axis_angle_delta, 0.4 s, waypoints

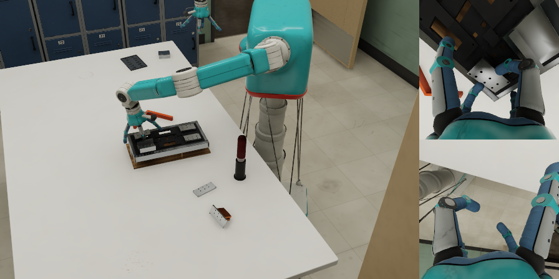R 380 -300 253, 0 0 -100, -1 -100 0, 44, tips 0 -29 111, 96 0 109, 0 29 111, -93 0 111. L 525 335 69, -18 -6 -98, -45 89 2, 30, tips 0 22 111, 75 0 122, 0 -22 110, -75 0 122. Base. Camera 46 1821 1233, 11 -78 -61, -99 -14 1

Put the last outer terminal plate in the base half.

right position: 0.0 0.0 0.0; gripper: 4.4; thumb: 0.0 0.0 0.0; index: 0.0 0.0 0.0; middle: 0.0 0.0 0.0; ring: -0.3 0.0 -0.3
left position: 0.0 0.0 -0.5; gripper: 1.6; thumb: 0.0 -1.4 -0.9; index: 0.0 0.0 0.0; middle: 0.0 2.1 -1.5; ring: 0.0 0.0 0.0
base: 0.0 0.0 0.0
